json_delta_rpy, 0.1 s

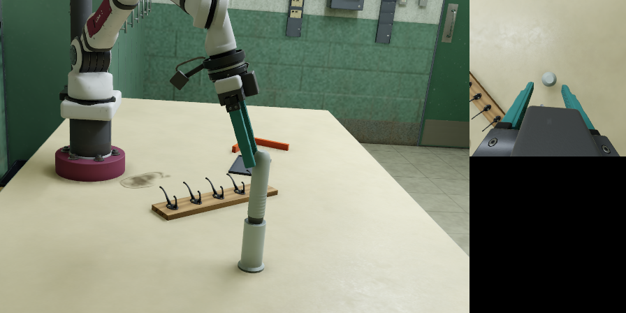R 345 -458 969, 33 -6 -94, -17 -99 0, 56. Camera 238 -1351 1252, 9 95 -31, 99 -7 8

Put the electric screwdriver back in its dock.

{"done": true}
